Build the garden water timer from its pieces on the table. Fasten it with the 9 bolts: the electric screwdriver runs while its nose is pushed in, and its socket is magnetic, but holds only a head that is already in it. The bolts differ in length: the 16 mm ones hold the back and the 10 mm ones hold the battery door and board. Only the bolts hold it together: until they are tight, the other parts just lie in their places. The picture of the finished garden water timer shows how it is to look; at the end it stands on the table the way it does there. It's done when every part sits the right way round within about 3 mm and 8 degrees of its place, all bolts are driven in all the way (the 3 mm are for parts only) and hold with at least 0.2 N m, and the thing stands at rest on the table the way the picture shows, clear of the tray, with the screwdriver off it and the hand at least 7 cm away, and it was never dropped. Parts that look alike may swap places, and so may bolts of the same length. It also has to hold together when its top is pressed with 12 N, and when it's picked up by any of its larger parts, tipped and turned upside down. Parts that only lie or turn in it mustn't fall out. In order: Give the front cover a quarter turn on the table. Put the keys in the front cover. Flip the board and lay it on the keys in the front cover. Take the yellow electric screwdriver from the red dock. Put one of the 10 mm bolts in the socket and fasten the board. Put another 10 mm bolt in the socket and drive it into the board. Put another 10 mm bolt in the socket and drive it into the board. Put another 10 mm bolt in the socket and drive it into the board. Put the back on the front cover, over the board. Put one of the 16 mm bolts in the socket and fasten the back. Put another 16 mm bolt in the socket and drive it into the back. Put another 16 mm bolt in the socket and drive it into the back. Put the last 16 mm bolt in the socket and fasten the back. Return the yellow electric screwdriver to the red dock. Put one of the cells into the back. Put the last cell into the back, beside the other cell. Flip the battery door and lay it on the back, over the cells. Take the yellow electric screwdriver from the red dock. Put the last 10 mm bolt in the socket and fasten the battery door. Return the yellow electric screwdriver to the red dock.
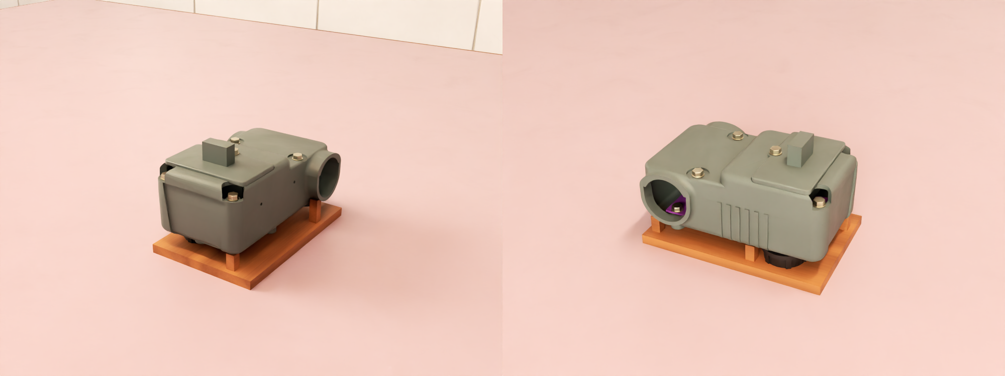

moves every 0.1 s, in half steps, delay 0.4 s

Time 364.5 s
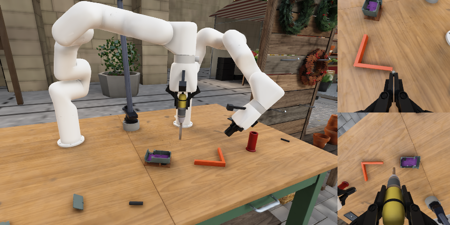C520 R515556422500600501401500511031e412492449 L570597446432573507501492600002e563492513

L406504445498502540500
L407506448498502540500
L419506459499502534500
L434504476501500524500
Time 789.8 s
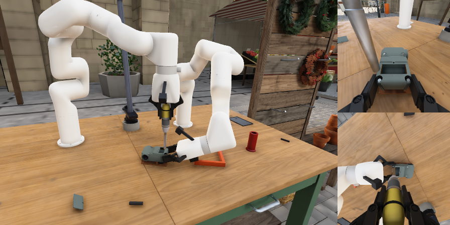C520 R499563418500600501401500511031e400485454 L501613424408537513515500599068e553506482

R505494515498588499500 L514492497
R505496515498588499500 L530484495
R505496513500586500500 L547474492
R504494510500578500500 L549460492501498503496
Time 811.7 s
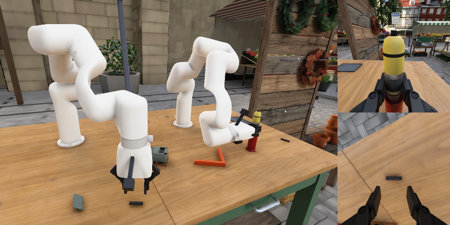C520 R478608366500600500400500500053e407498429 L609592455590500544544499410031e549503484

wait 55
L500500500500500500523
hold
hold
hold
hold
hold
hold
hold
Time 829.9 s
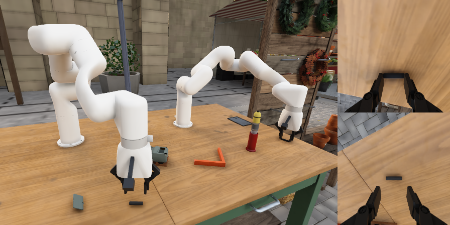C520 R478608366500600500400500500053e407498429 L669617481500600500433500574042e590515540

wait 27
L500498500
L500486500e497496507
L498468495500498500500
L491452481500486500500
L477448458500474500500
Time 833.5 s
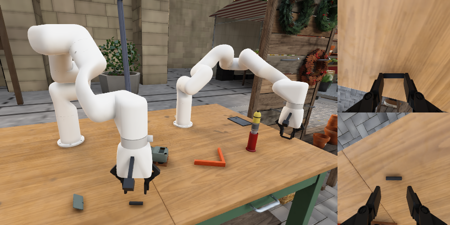C520 R478608366500600500400500500053e407498429 L668612480500600499430500571042e589512540

L438470421500444500500e478478465
L432474419500446500500
L425476420500446500500
L422478428500446500500
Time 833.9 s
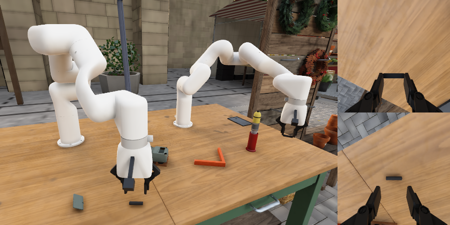C520 R478608366500600501400500500053e407498429 L658603464500600500409501542042e584505532

L421480440500448500500
L418478441499450502500
L411476443499450502500e465478481
L409480448500452500500
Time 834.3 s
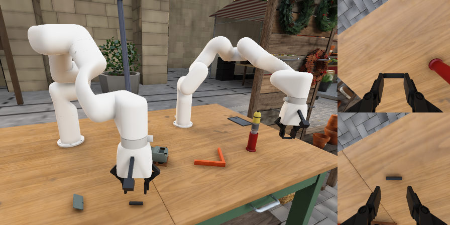C520 R478608366500600501400500500053e407498429 L644597446501600500400501502042e578501524

L407484452500456500500
L400486453500456500500
L404492466500458500500
L400494470500462500500
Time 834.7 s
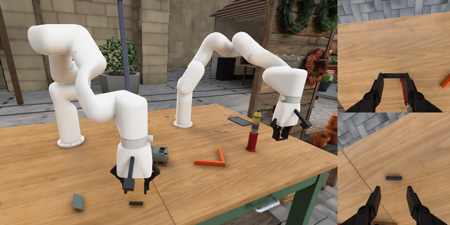C520 R478608366500600501400500500053e407498429 L626592434500600500407500464042e571496518

L394496473500466500500e461484494
L388496472500466500500
L390498477500468500500
L391502480499470502500
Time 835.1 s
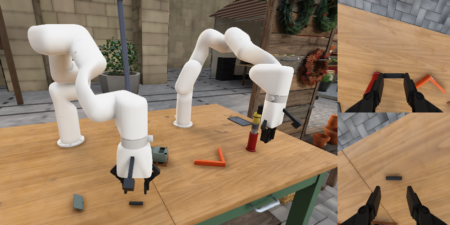C520 R478608366500600501400500500053e407498429 L605590424500600500423500436042e562491514

L395506486499474502500
L393508491500476500500
L396510495500478500500
L395510497500478500500
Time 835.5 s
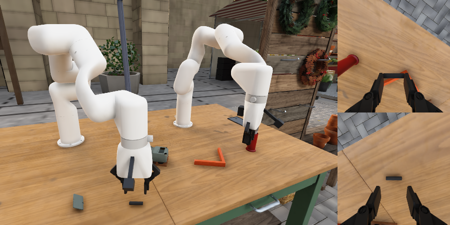C520 R478608366500600501400500500053e407498429 L582589418501600500442501419042e553488513

L392510500500480500500
L390508499500482500500
L394512505500484500500e484498497
L392516513499486502500
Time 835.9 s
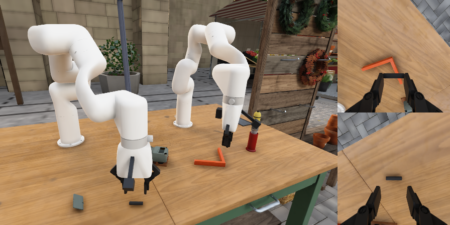C520 R478608366500600500400500500053e407498429 L560591416500600500458500409042e545486512

L391518517499488502500
L389514516500490500500
L393514517500490500500
L393514522500492500500
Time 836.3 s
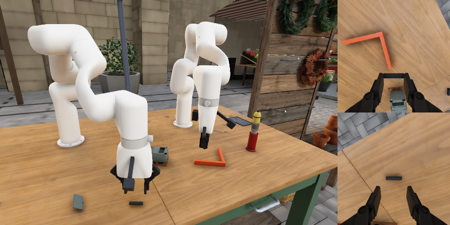C520 R478608366500600500400500500053e407498429 L537593416500600500472500404042e540485511

L399512522500494500500
L415510521500494500500
L438512519499496502500
L460508513499498502500
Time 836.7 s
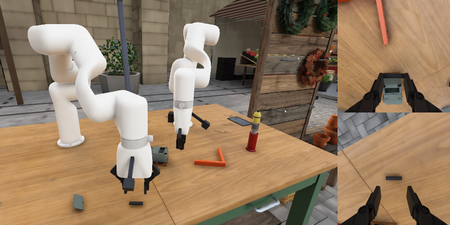C520 R478608366500600500400500500053e407498429 L513596419500600500480500402042e536485510

L482504506
hold
L500500500
hold
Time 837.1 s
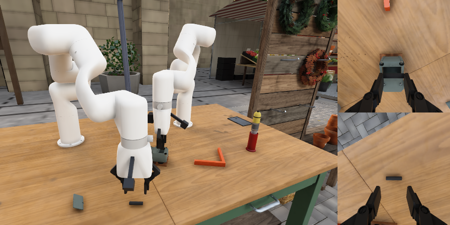C520 R478608366500600500400500500053e407498429 L495599424500600500484500401042e534485507

hold
hold
hold
hold
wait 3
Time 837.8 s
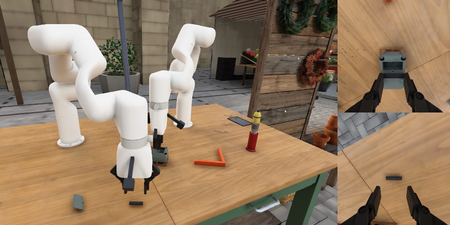C520 R478608366500600500400500500053e407498429 L492599425499600500484500401042e534485507

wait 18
L505502498
L510506498500498500500
L512508498e510502496
L510508502
L510506502
L512506498
L510506498498498499500
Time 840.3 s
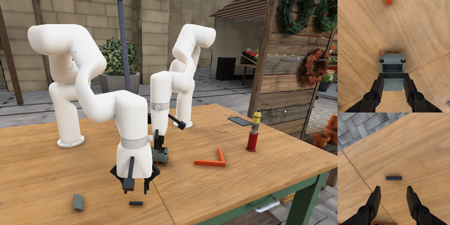C520 R478608366500600500400500500053e407498429 L494600424499600500485500401042e534486506

L507506499
L504506502
L504508502
L499510502
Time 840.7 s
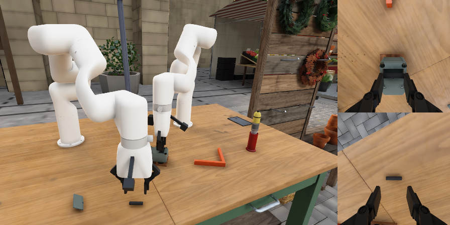C520 R478608366500600500400500500053e407498429 L496602424499600500485500401042e535486506

L498510499
L500510500
L502508501
L500506500
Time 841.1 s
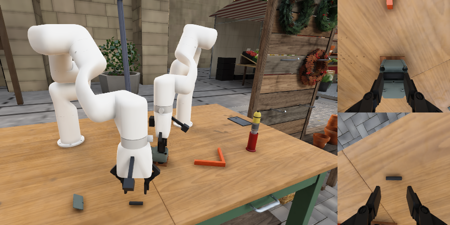C520 R478608366500600500400500500053e407498429 L497603425500600500486500401042e536486506

L500500500
hold
hold
hold
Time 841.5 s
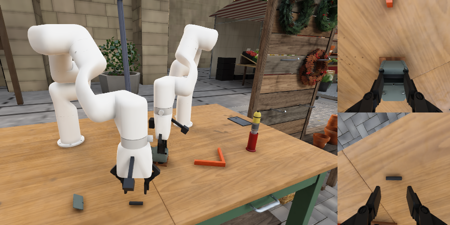C520 R478608366500600500400500500053e407498429 L497605425500600500486500401042e536487504

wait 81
R500502500 L500500500500500500515
R500514500 L500500500500500500508
R499528502
R497538501500502500500
R499536497
R497534497
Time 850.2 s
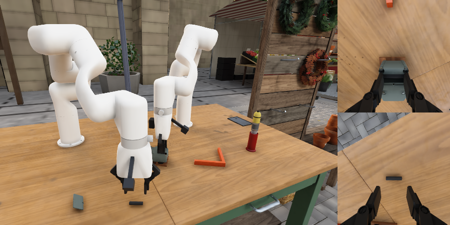C520 R478608366500600500400500500053e407498429 L497605425500600500486500401042e536487504

R500524500 L500498500
R503510499 L502486501
R500502500498500499480 L504472500
L522466499
